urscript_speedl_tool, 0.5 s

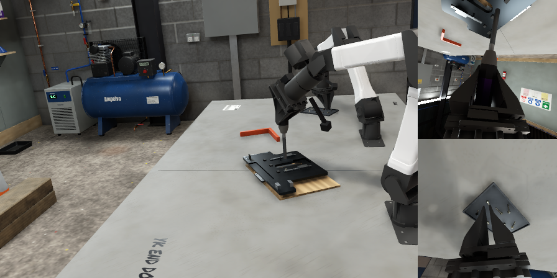R 498 512 1801, 1 100 -1, -96 0 -26, 9. L 184 352 1151, -48 62 63, -80 0 -61, 31. Camera 540, -3 32 95, 100 10 0

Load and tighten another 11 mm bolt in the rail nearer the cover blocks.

speedl(in_tool([-0.005, -0.001, 0.003, 0.00, -0.02, 0.00]), a=5) # right
rq_move(223) # right
speedl(in_tool([-0.002, 0.001, -0.001, 0.00, 0.00, 0.00]), a=5) # left
rq_move(184) # left
